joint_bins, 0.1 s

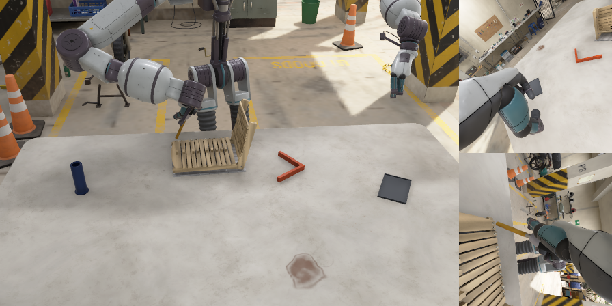R joints 33 66 -56 121 -71 95 19, 254 -228 133, -21 63 -75, -96 -26 6, 0, tips 86 117 97, 31 58 100, 7 49 86. L joints 68 78 -74 104 97 -44 -27, 603 418 235, 0 0 -100, -71 71 0, 16, tips 24 -33 133, 26 -84 135, 9 -55 93. Torso joints 560. Base. Camera 1711 -815 966, -75 37 -54, 44 90 0

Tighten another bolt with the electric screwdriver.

126 132 131 130 132 124 119 0 128 128 128 128 128 128 128 128 128 128 128 128 128 128 128 128 34 128 128 128 128 128 128 128 128 128 128 128 128 128
